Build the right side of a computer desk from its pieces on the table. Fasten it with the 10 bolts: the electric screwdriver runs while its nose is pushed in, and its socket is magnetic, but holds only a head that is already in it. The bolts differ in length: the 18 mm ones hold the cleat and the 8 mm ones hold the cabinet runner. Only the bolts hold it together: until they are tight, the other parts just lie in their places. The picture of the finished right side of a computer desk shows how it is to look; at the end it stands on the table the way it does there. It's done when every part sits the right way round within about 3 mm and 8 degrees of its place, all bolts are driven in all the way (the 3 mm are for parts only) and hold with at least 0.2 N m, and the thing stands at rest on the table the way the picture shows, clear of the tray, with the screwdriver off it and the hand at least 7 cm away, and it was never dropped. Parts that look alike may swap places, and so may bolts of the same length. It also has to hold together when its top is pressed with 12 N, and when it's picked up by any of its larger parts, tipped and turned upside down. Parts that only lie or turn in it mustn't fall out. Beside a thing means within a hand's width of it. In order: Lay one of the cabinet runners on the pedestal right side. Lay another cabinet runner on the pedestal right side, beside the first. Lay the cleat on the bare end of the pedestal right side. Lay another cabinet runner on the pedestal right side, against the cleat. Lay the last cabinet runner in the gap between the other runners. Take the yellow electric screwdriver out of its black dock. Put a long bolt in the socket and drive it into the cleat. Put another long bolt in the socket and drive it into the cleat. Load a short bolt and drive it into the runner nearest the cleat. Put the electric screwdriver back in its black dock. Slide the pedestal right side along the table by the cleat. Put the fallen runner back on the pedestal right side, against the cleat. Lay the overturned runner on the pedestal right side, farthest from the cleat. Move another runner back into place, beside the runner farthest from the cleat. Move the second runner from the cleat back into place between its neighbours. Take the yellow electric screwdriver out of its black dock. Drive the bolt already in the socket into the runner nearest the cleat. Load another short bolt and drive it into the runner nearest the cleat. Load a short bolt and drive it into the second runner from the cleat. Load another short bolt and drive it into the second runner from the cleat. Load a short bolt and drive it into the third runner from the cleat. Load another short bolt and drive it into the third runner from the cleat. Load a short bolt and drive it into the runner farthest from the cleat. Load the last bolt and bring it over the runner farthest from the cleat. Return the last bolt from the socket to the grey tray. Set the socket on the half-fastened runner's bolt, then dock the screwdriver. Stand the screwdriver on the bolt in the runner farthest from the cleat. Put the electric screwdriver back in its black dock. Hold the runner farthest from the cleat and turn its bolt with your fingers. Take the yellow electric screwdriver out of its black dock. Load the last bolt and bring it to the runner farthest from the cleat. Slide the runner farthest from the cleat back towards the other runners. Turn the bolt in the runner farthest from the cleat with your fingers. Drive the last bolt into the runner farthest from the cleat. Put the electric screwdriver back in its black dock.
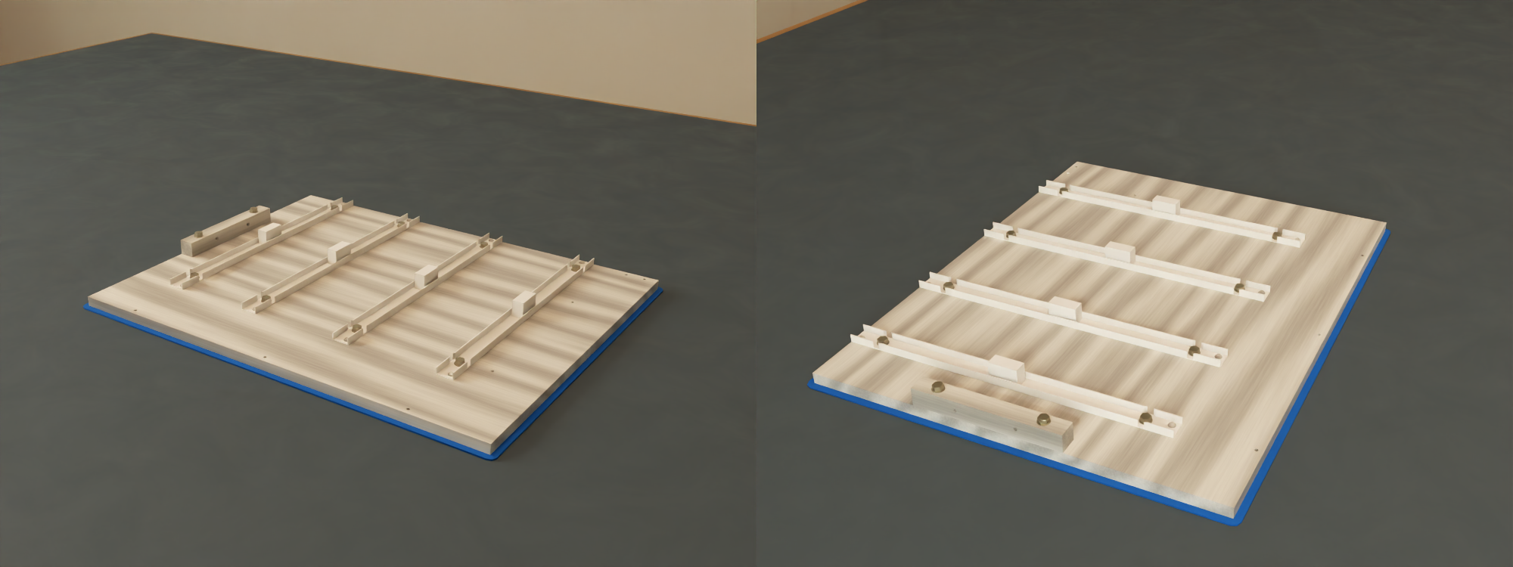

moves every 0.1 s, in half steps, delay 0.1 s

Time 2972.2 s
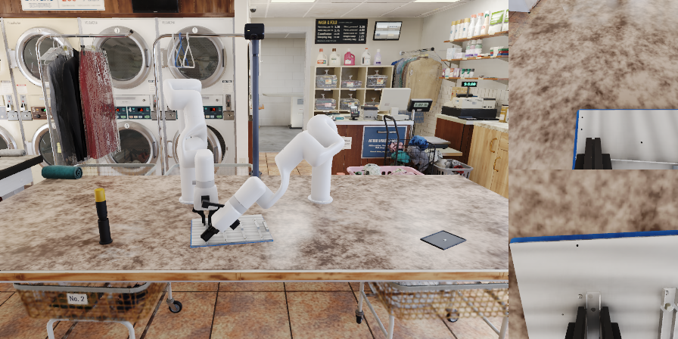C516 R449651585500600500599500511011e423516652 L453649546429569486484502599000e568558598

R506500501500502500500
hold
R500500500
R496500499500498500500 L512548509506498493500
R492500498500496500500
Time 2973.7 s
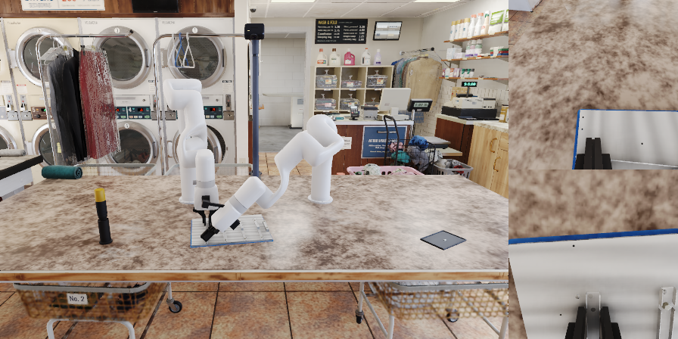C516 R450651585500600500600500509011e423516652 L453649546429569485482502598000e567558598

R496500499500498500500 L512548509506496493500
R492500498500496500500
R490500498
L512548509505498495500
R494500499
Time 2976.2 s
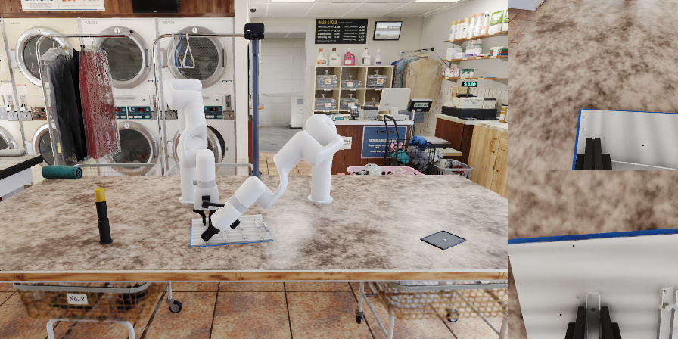C516 R450651585499600500600501509011e424516652 L453649546429569483479502598000e566557599

hold
hold
hold
hold
hold
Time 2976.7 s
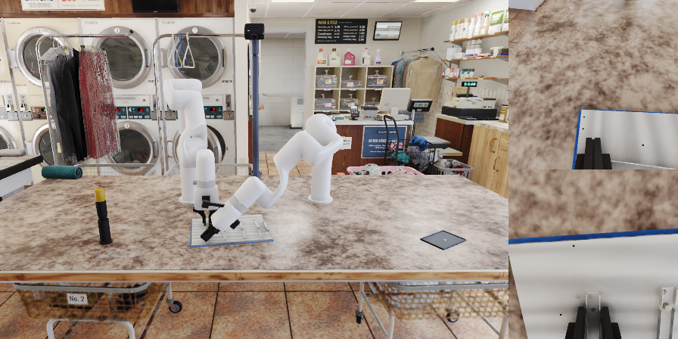C516 R450651585499600500600501509011e424516652 L453649546429569483479502598000e566557599

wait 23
L510544509
L509538506
L507532506
L507526506
L505520505
L503516505
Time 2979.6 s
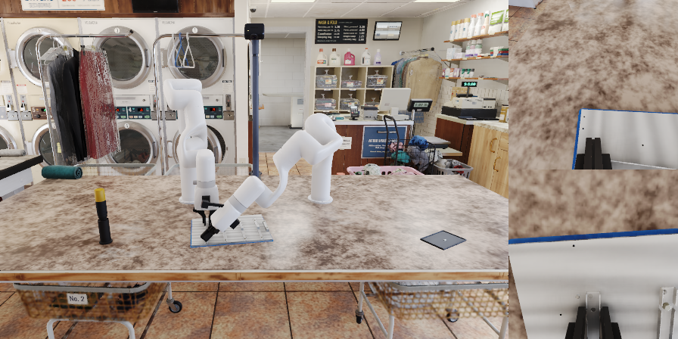C516 R450651585499600500600501509011e424516652 L453649546430570484479501598000e566557599

L501510502
L501506502
L501504502
L500502502
L500500502
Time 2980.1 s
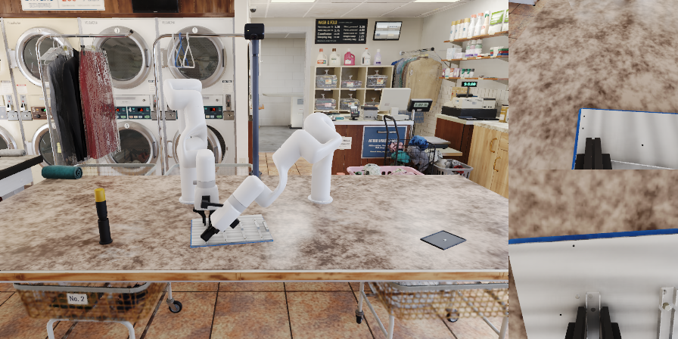C516 R450651585499600500600501509011e424516652 L453648546431571485478500598000e565556600

R504500501 L500498502500500500514
L500498502500500500504
hold
hold
hold
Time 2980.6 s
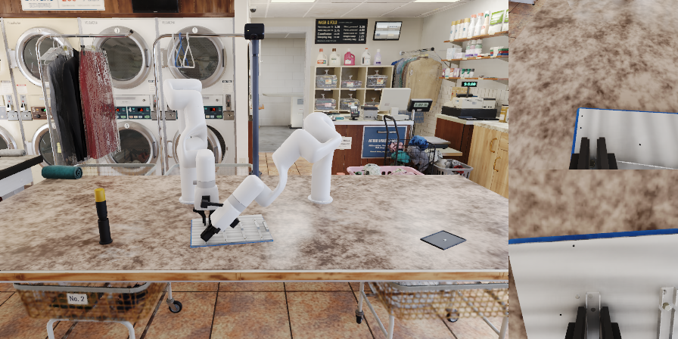C516 R450651585499600500600501509011e424516652 L453648547431571485479500598010e565555600

hold
hold
hold
hold
hold
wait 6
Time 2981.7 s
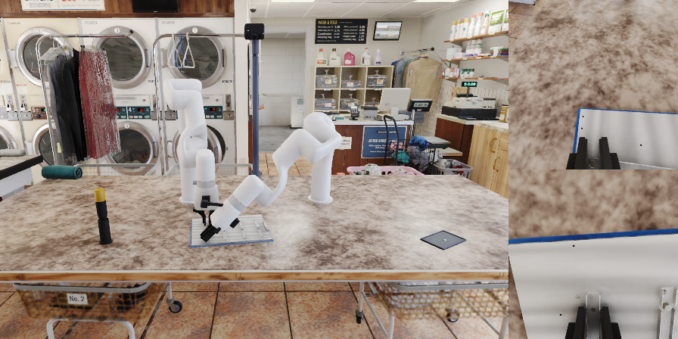C516 R450651585499600500600501509011e423516652 L453648547431571485478500598010e565555600

hold
hold
hold
hold
hold
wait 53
